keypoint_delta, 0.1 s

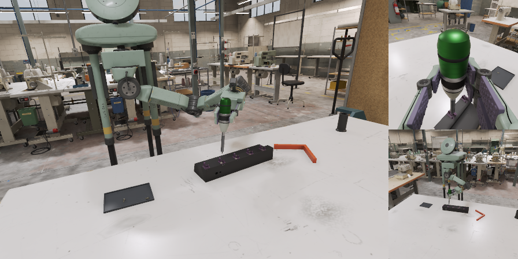R 90 215 702, -38 25 -89, -93 -6 37, 37. Base. Camera 429, -2 34 94, 100 6 0

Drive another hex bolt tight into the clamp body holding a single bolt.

R501503500484499507514501495 B500500500
